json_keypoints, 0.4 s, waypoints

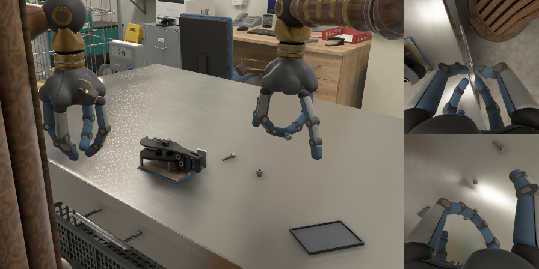R 533 -424 116, -5 1 -100, 56 -83 -3, 0, tips 0 -8 162, 116 0 177, 0 8 162, -116 0 177. L 404 15 108, 0 0 -100, -100 3 0, 29, tips 0 24 179, 24 0 179, 0 -24 179, -23 1 179. Base. Camera -404 -375 488, 92 14 -37, 15 -99 1
{"right": {"points": [539.3, -425.1, 236.2, 527.2, -416.2, 116.7, 538.3, -432.8, 116.0], "thumb": [0.0, -7.8, 161.8], "index": [115.6, 0.0, 176.6], "middle": [0.0, 8.5, 161.8], "ring": [-116.0, 0.4, 176.9]}, "left": {"points": [404.5, 15.2, 228.1, 380.0, 16.1, 108.2, 428.5, 14.7, 108.1], "thumb": [0.0, 24.1, 179.1], "index": [23.9, 0.4, 178.6], "middle": [0.0, -24.1, 178.9], "ring": [-23.4, 0.5, 179.0]}, "base": [0.0, 0.0, 0.000]}

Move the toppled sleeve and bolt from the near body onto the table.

{"right": {"points": [520.4, -447.1, 209.9, 515.0, -436.0, 90.1, 517.9, -455.8, 89.8], "thumb": [0.0, 4.0, 152.5], "index": [115.7, 0.0, 176.6], "middle": [0.0, -12.7, 141.5], "ring": [-115.7, 0.4, 177.0]}, "left": {"points": [404.5, 15.3, 228.1, 380.2, 16.2, 108.2, 428.4, 14.8, 108.1], "thumb": [0.0, 24.0, 179.2], "index": [24.3, 0.3, 178.8], "middle": [0.0, -23.9, 179.2], "ring": [-23.8, 0.4, 179.2]}}
